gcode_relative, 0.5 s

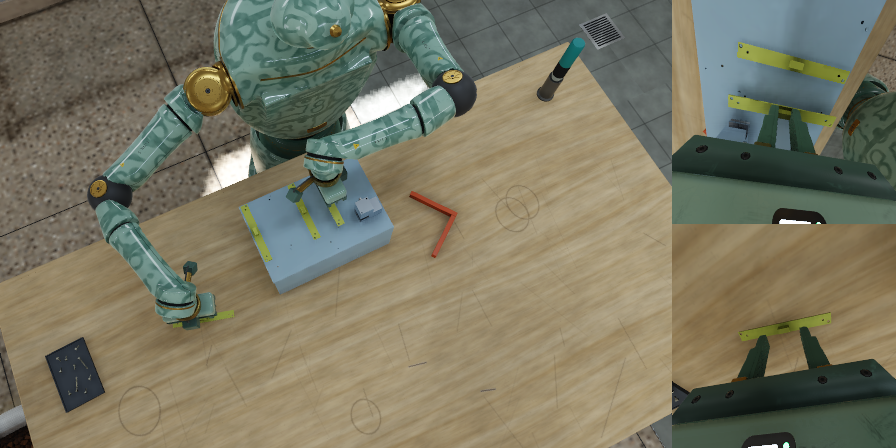R 525 -475 47, 0 0 -100, 26 97 0, 44. L 422 -89 177, 0 0 -100, -100 -1 0, 17. Base. Camera 862 -271 1384, -29 13 -95, 43 90 0

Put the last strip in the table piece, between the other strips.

T2 G91 G1 X-2.1 Y0.1 Z-15.6 A0.0 B0.0 C0.0 S0.0
